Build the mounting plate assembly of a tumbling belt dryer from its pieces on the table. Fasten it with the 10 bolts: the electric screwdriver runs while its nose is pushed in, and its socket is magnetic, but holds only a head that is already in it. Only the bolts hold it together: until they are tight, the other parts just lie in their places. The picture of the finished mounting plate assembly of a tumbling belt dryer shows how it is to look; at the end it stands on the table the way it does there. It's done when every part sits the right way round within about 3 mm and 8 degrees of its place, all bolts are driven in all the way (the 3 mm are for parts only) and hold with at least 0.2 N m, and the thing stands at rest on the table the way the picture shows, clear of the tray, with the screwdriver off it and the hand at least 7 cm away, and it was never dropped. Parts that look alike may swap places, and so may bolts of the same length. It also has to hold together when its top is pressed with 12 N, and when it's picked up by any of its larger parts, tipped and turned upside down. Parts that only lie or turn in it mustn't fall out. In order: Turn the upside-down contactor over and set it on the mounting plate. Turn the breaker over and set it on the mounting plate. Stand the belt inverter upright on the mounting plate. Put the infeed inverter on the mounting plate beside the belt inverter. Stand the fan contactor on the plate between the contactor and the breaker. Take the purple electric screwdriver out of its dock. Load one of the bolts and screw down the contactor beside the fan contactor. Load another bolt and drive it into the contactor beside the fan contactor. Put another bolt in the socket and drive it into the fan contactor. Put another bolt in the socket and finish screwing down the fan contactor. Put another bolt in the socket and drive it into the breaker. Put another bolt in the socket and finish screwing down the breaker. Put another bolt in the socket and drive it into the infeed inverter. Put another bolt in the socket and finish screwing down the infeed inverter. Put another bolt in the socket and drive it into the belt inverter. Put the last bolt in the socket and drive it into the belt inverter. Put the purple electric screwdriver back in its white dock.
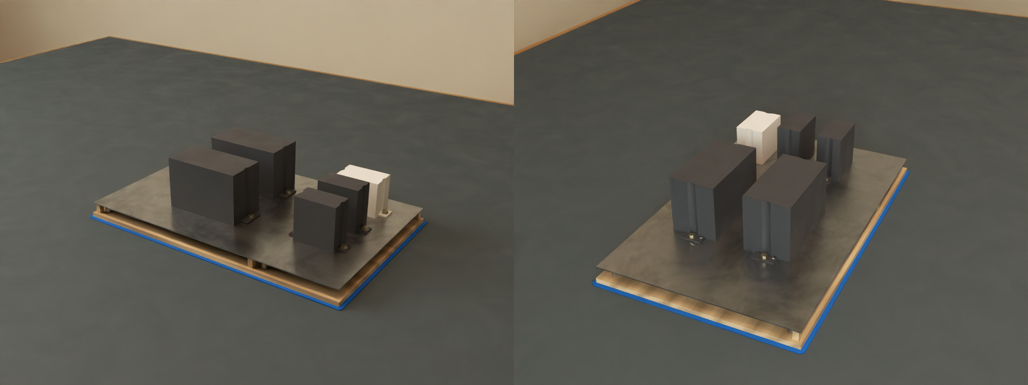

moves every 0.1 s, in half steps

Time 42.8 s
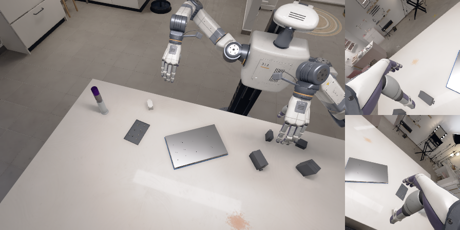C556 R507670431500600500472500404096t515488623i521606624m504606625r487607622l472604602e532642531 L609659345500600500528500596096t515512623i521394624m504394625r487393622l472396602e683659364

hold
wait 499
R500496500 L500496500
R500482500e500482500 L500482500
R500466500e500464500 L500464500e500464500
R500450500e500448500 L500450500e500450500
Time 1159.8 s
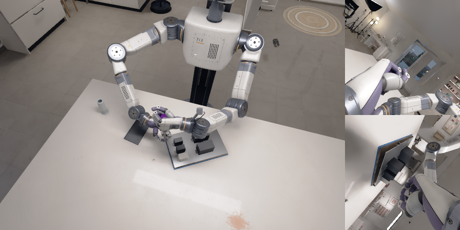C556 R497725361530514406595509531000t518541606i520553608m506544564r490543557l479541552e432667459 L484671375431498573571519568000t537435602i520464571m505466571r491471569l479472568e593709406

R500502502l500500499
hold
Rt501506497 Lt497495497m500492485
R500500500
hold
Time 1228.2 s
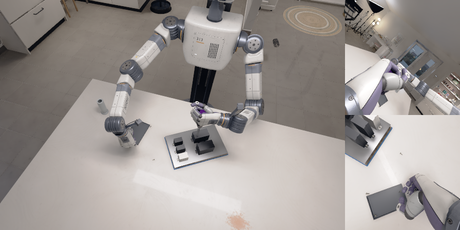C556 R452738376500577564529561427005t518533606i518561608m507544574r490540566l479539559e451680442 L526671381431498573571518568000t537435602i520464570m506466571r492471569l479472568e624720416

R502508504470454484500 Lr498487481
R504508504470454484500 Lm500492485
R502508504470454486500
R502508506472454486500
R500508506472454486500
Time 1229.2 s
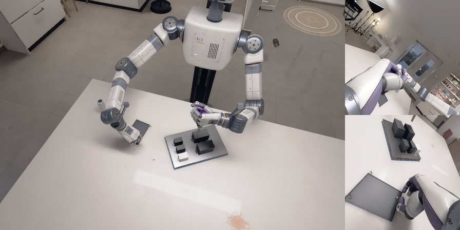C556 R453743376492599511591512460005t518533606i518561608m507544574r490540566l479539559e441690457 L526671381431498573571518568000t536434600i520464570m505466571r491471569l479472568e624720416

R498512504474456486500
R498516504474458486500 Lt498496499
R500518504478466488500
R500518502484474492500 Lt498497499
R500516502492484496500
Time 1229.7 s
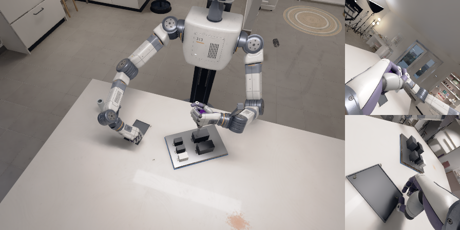C556 R453747376501600491599498489005t518533606i518561608m507544574r490540566l479539559e441692458 L526671381431498573571518568000t536435601i520464570m505466571r491471569l479472568e624720416

R500512502496492498500
R500508500
R500502500
hold
Lm500492486
hold
hold
hold
Ll499487478
hold
Lt498497499
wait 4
Lm500492485
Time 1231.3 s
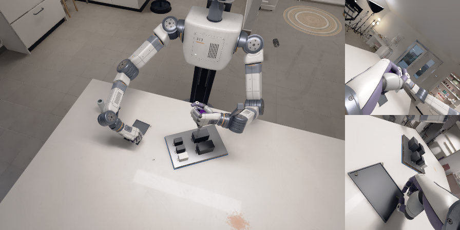C556 R453748376502599490600497491005t518533606i518561608m507544574r490540566l479539559e442693458 L526671381431498573571518568000t536435602i520464570m506466571r491471569l479472568e624720416

Lt497496498l498487479
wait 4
R500500500t500499500i500501500
R500506500 L490498500
R498514500 L476500498i501493486
R498522500 L454500493
R498526502 L434498489
R500522502 L418496487
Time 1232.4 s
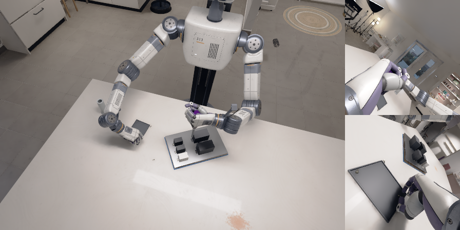C556 R453752376502599490600497491006t518532606i518562608m507544574r490540566l479539559e443694457 L518671380432498573571519568000t536435602i520464570m506466571r491471569l479472568e617719414

R500518500 L408496485
R500514500 L404498485t498496498e442470469
R500512500 L406500485
L410502485e440470477
L414502487
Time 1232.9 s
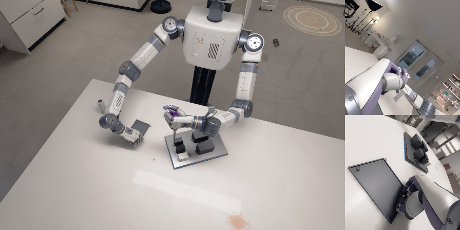C556 R453755376502599489600497491006t518532606i518561607m507544574r490540566l479539559e444695457 L495671377432498573572519567000t536435602i520464570m506466571r491471569l479472568e600713408

R498508502 L432502489
Ri500501501 L454500493
L478500496
Rt500499501
Ri499501501
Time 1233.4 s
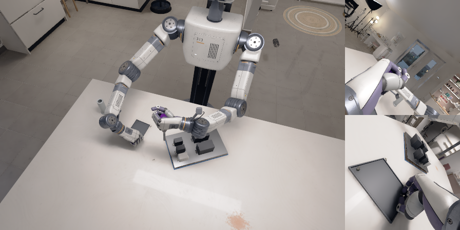C556 R453755376502599489600497491006t518532606i518562607m507544574r490540566l479539559e444695457 L484671375432498573572519567000t536435602i520464570m506466571r491471568l479472568e591709407

L500498498498498498500
hold
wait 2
Ri499502501 Lt498496497
R498510500
hold
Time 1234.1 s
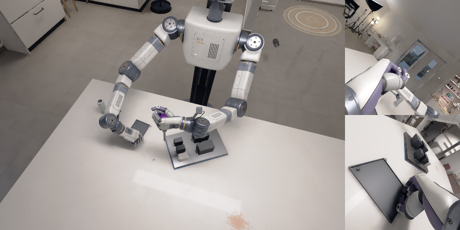C556 R453755376502599489600497491006t517532606i518562607m507544574r490540566l479539559e444695457 L484671375431499572571519568000t536434601i520464570m506466571r491471568l479472568e592709407

Ri499502502 Lt498496498
Ri500501501 Li502493485r499486482
Rt500502499i500498499
Rt501505498i501496498m500500497r500500497l501501498
R500510500t501506498i501495498
R500510502m500500497r500500497l501500497
Ri500496499m500500497r500500497l500500498
Rt500502500m500500497l500500498
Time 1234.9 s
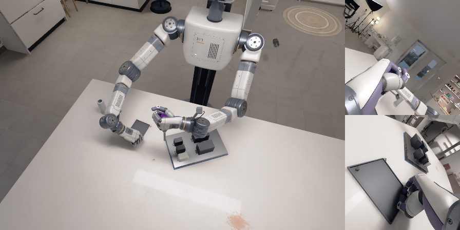C556 R453755376502599489600497491000t518538604i519558605m507544570r490540562l479539556e444695457 L484671375431499572571519568000t537435601i520464570m506466571r492471569l479472568e592709407

Rm500500497r500500497l500500498 Lr498487481
Rt500502500i501497500m500500497r500501497l500501498
Rt500502499m500500497l500501498
Ri501496500m500500497r500501497l500501498
Rt500502499i500496499m500500497l500501498
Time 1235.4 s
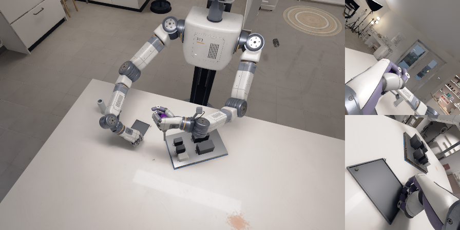C556 R453755375503599489599496491000t518540604i519557606m507544565r490541558l478541553e444695457 L484671375431499572571519568000t537435601i520464570m506466571r491471569l479472568e592709407

Rm500501498r500501498l500501498
Rt500502500i501496499 Li501493486
Rr500501499
Ri501495499r500501499
R496508504t500502499
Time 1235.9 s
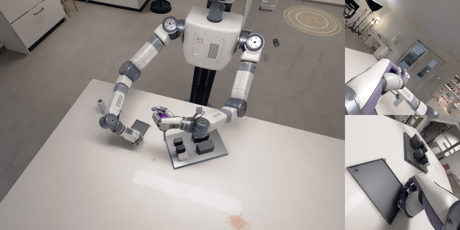C556 R453755375503599489599496491000t519541604i519556606m507545563r490542556l478542551e444695457 L484671375431499572571519568000t537435601i520464570m506466571r491471569l479472568e592709407

R496506504t500502499 L498500500
Rt500503499
R496502502i500496499
R498498502t500504498
R500496500i501496498
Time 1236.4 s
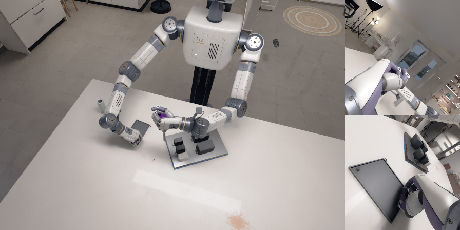C556 R453755376502599490600497491000t518541605i519555607m507545563r490543556l478542551e444695457 L484671375431499572571519568000t537435601i520464570m506466571r491471569l479472568e592709407

R500494500t500505498i501495498
hold
hold
Rt501505497
Rt501506497
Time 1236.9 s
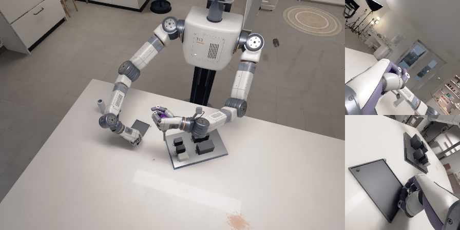C556 R453754376502599490600497491000t518541605i519554607m507545563r490543556l478542551e444695457 L484671375431499572571519568000t537435601i520464570m506466571r491471569l479472568e592709407

hold
hold
R502494500t500504498
R502486500i500497498
R500480500t500503498
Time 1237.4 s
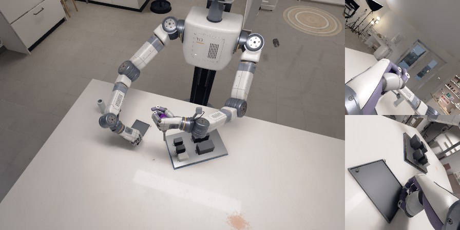C556 R453753376502599490600497491000t518541606i519554607m507545563r490543556l478542551e443695457 L484671375431499572571519568000t537435601i520464570m506466571r491471569l479472568e592709407

R500480500i500497499m500500501r500500501l500500501
R500484500t500502499i500498499
Rm500500502r500500502
Rl501499501
Rm500499502l501499501 Li501493485
